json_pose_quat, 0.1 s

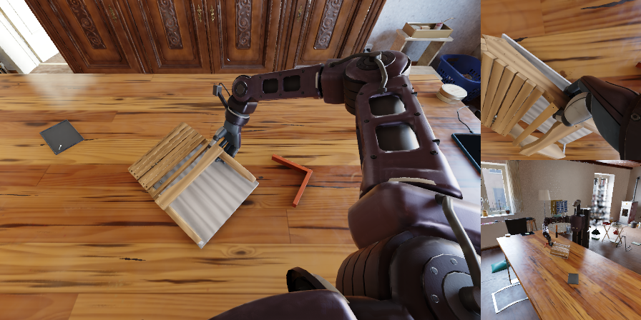R 494 -106 91, -26 88 -39, 12 -37 -92, 6, tips 14 31 103, 18 52 106, 3 47 104, -11 54 101, -23 68 92. Base. Head -24 53. Camera 119 -32 554, 55 -24 -80, -41 -91 0
{"arm": {"position": [0.494, -0.106, 0.091], "rotation": [0.548, -0.824, -0.125, 0.075], "gripper": 0.006, "thumb": [0.014, 0.031, 0.103], "index": [0.018, 0.052, 0.106], "middle": [0.003, 0.047, 0.104], "ring": [-0.011, 0.054, 0.101], "little": [-0.023, 0.068, 0.092]}, "base": [0.000, 0.000, 0.000], "head": [-0.419, 0.926]}

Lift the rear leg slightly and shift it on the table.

{"arm": {"position": [0.493, -0.105, 0.096], "rotation": [0.538, -0.830, -0.126, 0.073], "gripper": 0.000, "thumb": [0.014, 0.036, 0.101], "index": [0.018, 0.044, 0.103], "ring": [-0.011, 0.053, 0.101]}}
